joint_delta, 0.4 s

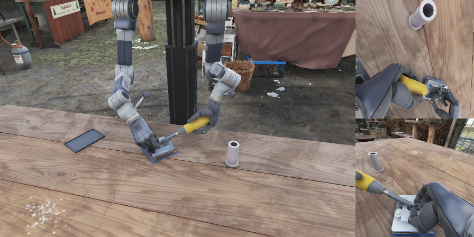R joints 3 19 -26 71 47 -57 -10, 477 54 37, -27 47 -84, 87 50 0, 4, tips 18 33 106, 18 62 108, 7 43 71, -10 41 61, -22 40 55. L joints 8 -9 13 110 36 -86 90, 402 177 96, 45 -84 -31, -8 -38 92, 27, tips 16 -25 124, 24 -68 125, 6 -67 125, -11 -43 56, -22 -42 51. Torso joints 620. Base. Camera 1216 359 662, -81 -24 -54, -26 96 -4

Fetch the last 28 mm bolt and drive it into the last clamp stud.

R510508505523496468511501t500500500i500499500m500500503r500500503l500500503 L503502504503502492498485t503471490i498516495m500514494r500500500l501501501 B500500500
